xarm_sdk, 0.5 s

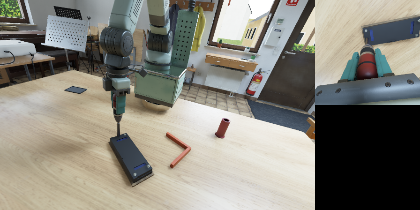R 417 -17 175, 0 0 -100, 56 83 0, 35. Camera 804 250 458, -84 -25 -49, -35 93 12
arm.set_servo_cartesian([417.5, -17.3, 175.3, -179.9, 0.1, 146.3])
arm.set_gripper_position(312)

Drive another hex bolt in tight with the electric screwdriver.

arm.set_servo_cartesian([417.2, -16.7, 170.2, -180.3, 0.1, 146.2])
arm.set_gripper_position(222)
